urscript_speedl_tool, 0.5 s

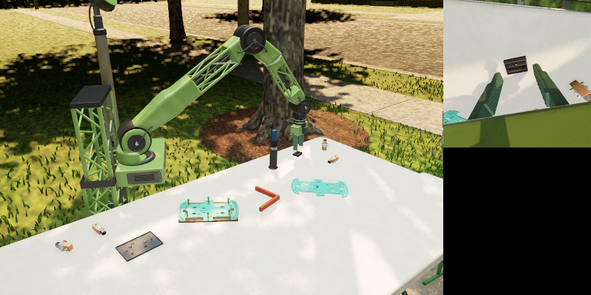R 401 837 1844, 1 100 0, 59 -1 80, 60. Base. Camera 1641, -1 41 91, 100 2 0

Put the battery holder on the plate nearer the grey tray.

speedl(in_tool([0.002, -0.006, 0.069, 0.00, 0.00, 0.09]), a=5)
rq_move(109)
set_base([0.000, 0.000, 0.000])
